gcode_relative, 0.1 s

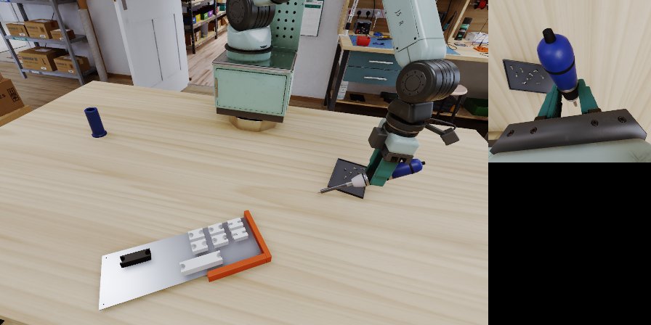R 380 366 868, 0 -6 -100, 100 10 0, 32. Camera 897 160 1247, -77 -16 -61, -23 97 3

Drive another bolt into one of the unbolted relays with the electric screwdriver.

G91 G1 X14.9 Y-14.7 Z6.4 A2.8 B0.1 C-0.2 S0.4
